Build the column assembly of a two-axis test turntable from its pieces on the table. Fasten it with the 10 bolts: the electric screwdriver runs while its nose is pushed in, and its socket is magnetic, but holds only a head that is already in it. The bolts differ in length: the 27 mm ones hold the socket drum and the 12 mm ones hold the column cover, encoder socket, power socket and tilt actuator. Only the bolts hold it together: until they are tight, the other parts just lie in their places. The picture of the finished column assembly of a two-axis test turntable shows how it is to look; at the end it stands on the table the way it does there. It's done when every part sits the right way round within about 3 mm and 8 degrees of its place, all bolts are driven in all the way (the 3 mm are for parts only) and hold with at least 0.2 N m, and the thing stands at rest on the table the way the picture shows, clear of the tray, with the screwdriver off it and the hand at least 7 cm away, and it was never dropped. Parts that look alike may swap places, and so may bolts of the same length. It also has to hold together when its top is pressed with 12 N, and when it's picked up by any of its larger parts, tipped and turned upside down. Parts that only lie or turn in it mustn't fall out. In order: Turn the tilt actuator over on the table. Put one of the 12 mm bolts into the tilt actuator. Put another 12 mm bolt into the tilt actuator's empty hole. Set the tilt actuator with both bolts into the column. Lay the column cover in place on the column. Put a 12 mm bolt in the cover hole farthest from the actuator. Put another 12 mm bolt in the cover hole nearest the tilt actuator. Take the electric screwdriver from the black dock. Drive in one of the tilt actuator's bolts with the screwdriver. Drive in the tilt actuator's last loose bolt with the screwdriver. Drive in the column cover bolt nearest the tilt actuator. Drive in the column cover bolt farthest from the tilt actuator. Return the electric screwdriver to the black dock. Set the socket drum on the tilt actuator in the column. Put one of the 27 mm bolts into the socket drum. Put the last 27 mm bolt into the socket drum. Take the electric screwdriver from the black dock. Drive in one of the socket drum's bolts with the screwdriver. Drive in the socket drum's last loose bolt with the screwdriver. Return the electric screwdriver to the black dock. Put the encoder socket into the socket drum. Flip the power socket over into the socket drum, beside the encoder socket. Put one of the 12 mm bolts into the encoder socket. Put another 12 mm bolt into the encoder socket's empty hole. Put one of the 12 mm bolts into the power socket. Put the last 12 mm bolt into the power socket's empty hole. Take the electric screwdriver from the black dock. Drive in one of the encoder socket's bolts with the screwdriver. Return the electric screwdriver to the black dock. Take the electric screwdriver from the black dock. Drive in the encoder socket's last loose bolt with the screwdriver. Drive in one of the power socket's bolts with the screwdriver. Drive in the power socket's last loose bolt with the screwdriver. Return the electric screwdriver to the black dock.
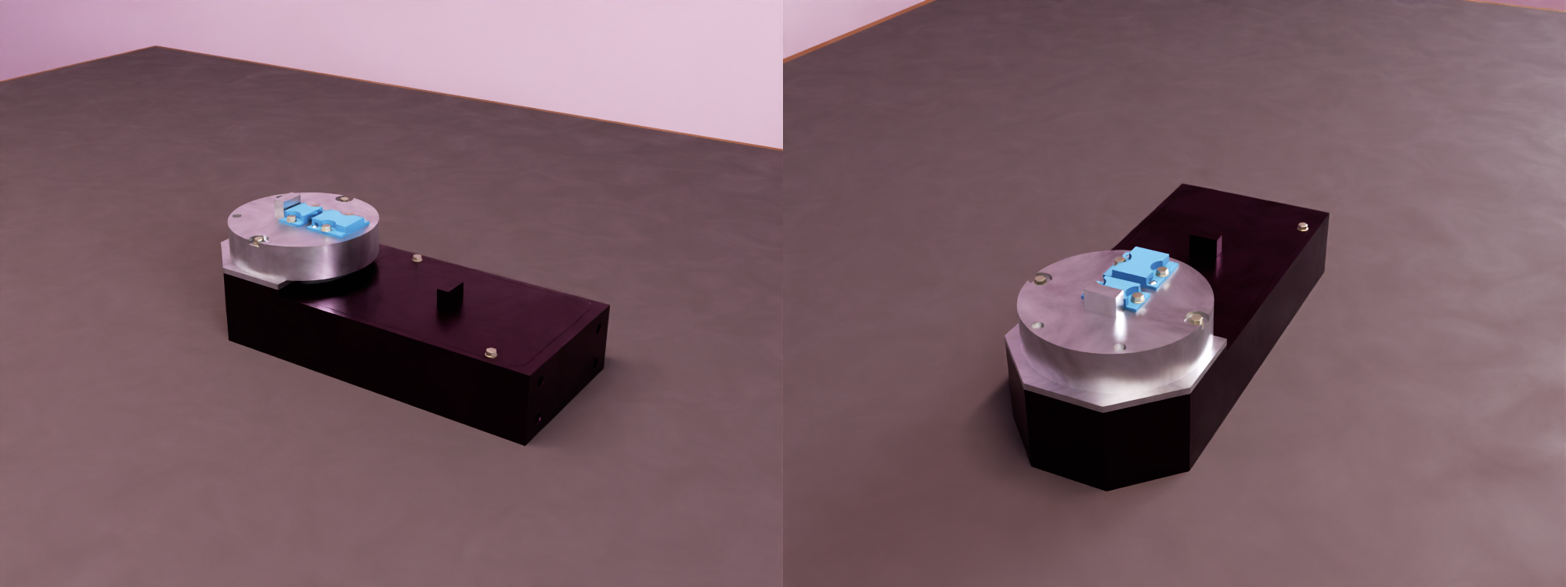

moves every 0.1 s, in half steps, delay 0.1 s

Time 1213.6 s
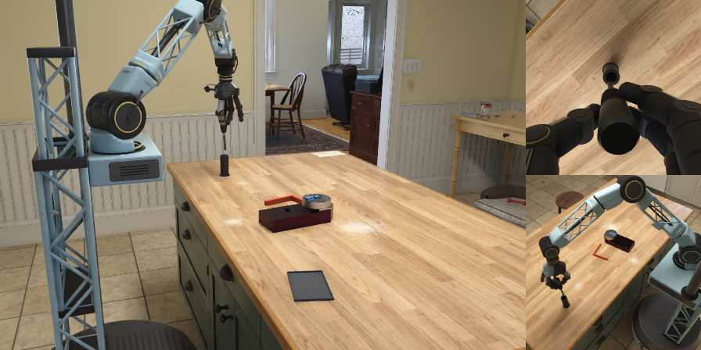C515 R460587795499600505540496592017t500479675i530514677m500519678r470595676e449468688

R532496452501510502500i500486495
R542496434500512500500
R546498422500514500500
R552500416501514502500i500486494
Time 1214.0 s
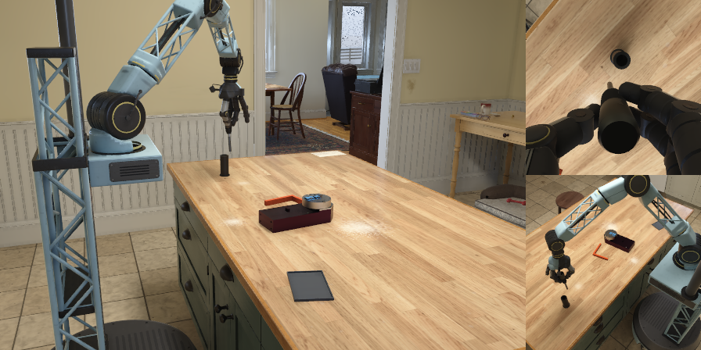C515 R467586784499600505546496589016t500479675i530514678m500519678r470595676e451464681

R552500414499514503500
R552500414499516503500
R554500413500516500500
R554502413500516500500
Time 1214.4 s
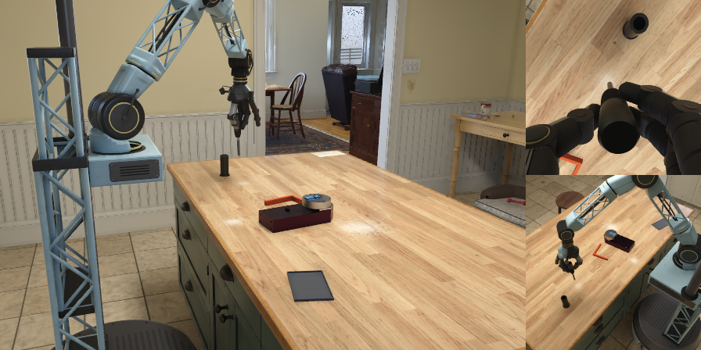C515 R478587766498600506556496583016t500479675i530514678m500519678r470595676e452457669

R554504413501516502500e510480447
R552506414499516503500
R553504415500516500500
R553502415500514500500
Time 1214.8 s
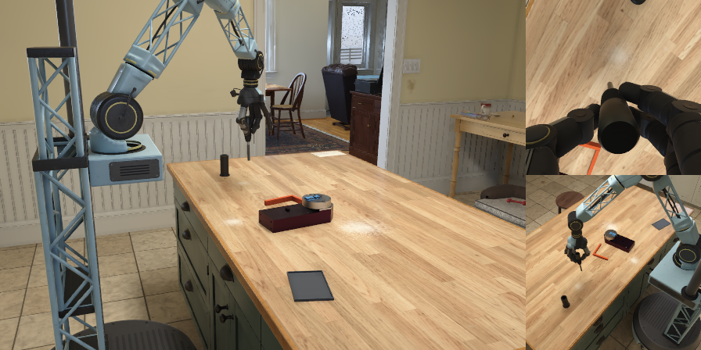C515 R489588748498600507565496576016t500479675i530514678m500519678r470595676e453452657

R553500415500514500500
R554498413498516501500
R552500416499516503500
R553502415501516502500e508494453
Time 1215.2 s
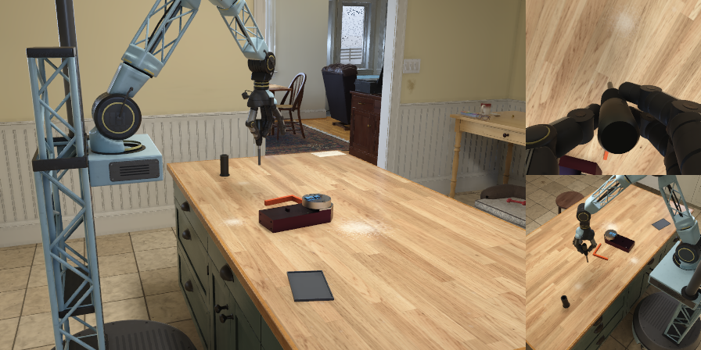C515 R500588730499600507573496568016t500479675i530514678m500519678r470595676e453449648

R556502416500516500500
R555502414500516500500
R553504415500514500500
R554504413500514500500
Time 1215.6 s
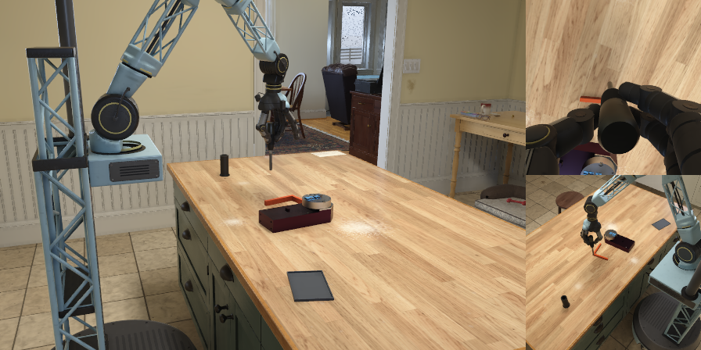C515 R512589712499600508581496559016t500479675i530514678m500519678r470595676e454448638

R555502410500516500500m500484493
R552502414500516500500
R551502415500516500500
R551502415500516500500
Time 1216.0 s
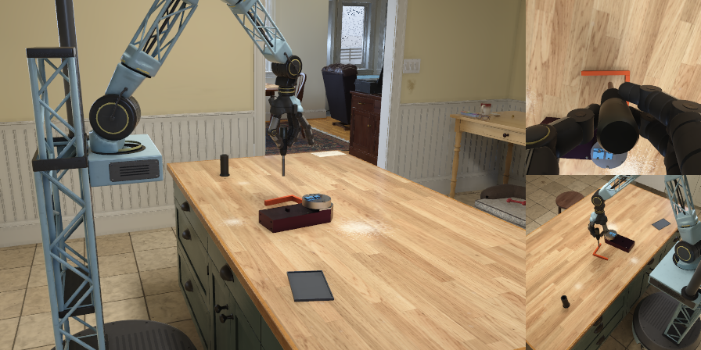C515 R523590694500600509587496550016t500479675i530514678m500518677r470595676e456447631

R551502415502516499500t500518493e511504458
R552502416502514499500
R554500413500514500500m500484494
R552500414500516500500
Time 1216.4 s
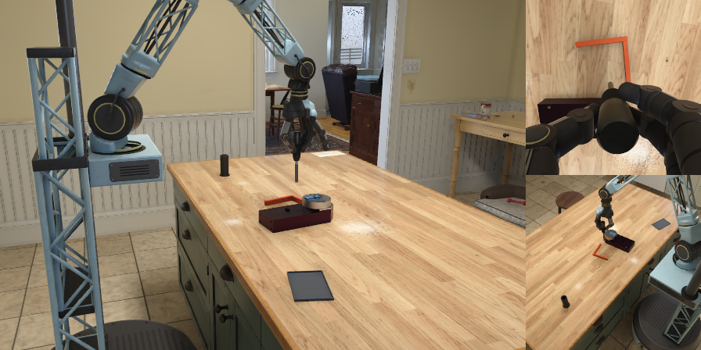C515 R534591676501600510592495540016t500479675i530514678m500518677r470595676e458448622

R551502415500516500500
R547502424502514499500
R542500439502512499500
R529500456500508500500
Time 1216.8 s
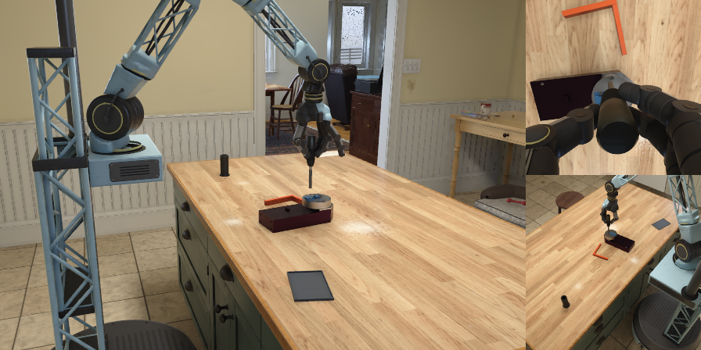C515 R545592659502599510595495530016t500479675i530514678m500518677r470595676e461450616

R517500471500506500500
R507500484
hold
hold
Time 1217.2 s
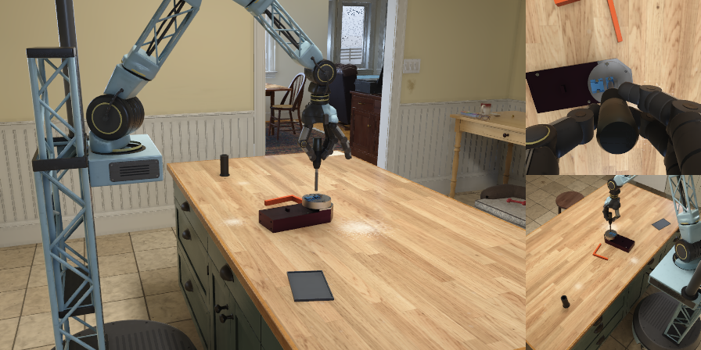C515 R548592653502599510596495526016t500479675i530514678m500518677r470595676e463451613

hold
R500498500
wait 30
R497502502
R496506505
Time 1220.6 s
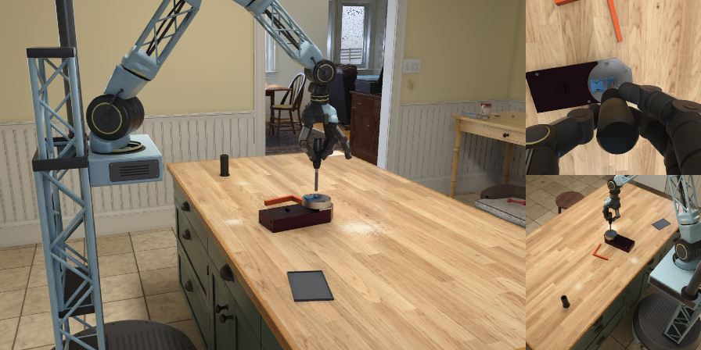C515 R548592653502599510596495526016t500479675i530514678m500518677r470595676e462451613

R497510507
R499512506
R498510504
R497506502
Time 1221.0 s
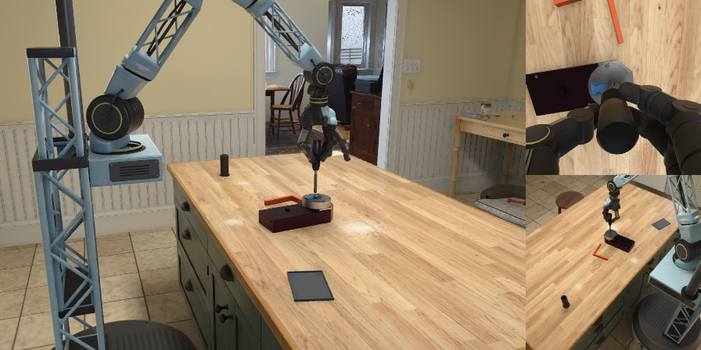C515 R547594655502599510596495526016t500479675i530514678m500518677r470595676e464451614

hold
hold
hold
R500498500
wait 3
R500498500
hold
hold
R500500500
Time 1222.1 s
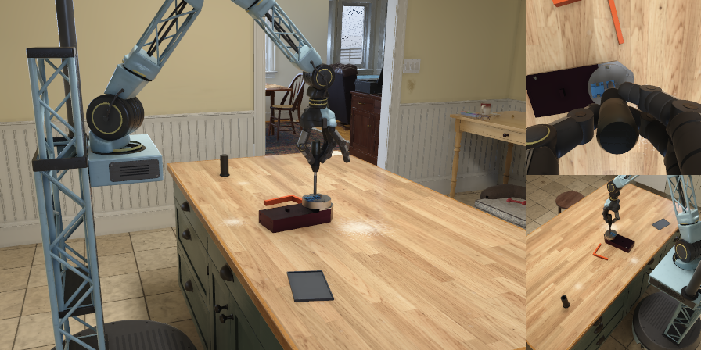C515 R547595655502599510596495526016t500479675i530514678m500518677r470595676e464452614

R500502500
R500504500
hold
R498502501
